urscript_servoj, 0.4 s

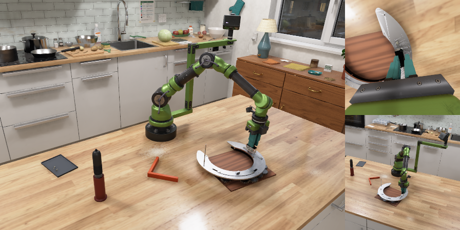R joints -38 42 -22 80 -1 78 -1, 436 218 83, -10 5 -99, 16 99 3, 16. Camera 1101 -796 747, -71 56 -42, 61 79 3
servoj([-0.6673, 0.7365, -0.3759, 1.4006, -0.0125, 1.3546, -0.0178])
rq_move(212)

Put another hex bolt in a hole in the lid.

servoj([-0.6805, 0.6771, -0.4054, 1.4038, -0.0453, 1.4148, 0.0295])
